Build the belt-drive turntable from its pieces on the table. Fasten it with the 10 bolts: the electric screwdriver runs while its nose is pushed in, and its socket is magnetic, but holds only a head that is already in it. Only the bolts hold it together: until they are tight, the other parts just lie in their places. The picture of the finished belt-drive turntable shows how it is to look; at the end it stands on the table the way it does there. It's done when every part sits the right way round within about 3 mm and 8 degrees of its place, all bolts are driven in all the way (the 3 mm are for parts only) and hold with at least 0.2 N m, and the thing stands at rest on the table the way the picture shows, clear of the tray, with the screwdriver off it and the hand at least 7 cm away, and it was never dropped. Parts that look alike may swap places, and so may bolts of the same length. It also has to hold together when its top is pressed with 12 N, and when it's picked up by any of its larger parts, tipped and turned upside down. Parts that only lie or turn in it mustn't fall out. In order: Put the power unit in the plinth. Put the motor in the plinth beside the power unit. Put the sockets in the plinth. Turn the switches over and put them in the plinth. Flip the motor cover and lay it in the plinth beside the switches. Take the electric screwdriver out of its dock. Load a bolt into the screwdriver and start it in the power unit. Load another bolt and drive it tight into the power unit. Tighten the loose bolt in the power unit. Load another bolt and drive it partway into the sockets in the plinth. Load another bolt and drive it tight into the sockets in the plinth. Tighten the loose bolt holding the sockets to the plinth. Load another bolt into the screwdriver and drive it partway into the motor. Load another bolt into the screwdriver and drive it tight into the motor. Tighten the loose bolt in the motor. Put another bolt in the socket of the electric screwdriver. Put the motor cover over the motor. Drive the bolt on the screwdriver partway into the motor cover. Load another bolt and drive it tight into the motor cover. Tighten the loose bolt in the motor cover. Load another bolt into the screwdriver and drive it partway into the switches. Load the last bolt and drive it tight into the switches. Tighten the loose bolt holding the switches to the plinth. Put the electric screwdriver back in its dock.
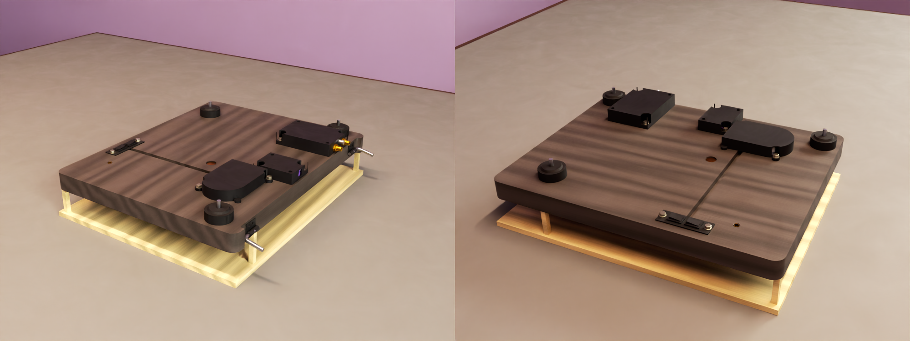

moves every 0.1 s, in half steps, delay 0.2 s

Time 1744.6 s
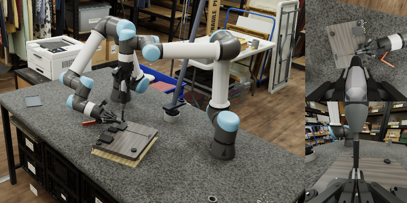C526 R474729642595522477477499403001 L477680642500600498415501553033

L500496500500458500500
L500498500500458500500
L500498500500476500500
L500500500
hold
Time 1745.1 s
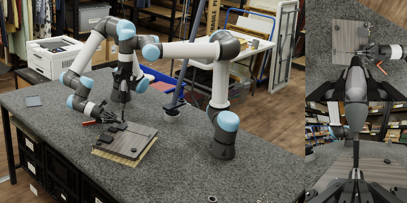C526 R474729642595522477477499403001 L477680642501600498403501526033

L501500498500500500500
hold
L501500498
L500498497
L497498497
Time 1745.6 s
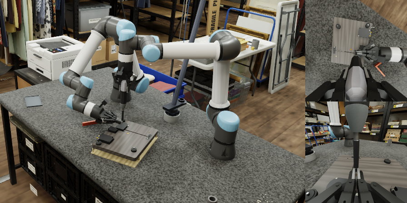C526 R474729642595522477477499403001 L477680642500600498403501523033

L496500502
L498500506
L500500506
L503500503
L504500498
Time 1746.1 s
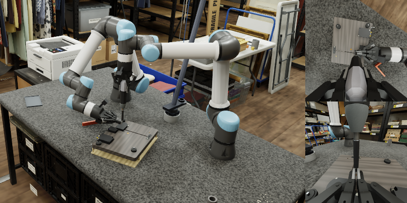C526 R474729642595522477477499403001 L476680642501600498403501523033

hold
L500500497
L497500497
L497500500
hold
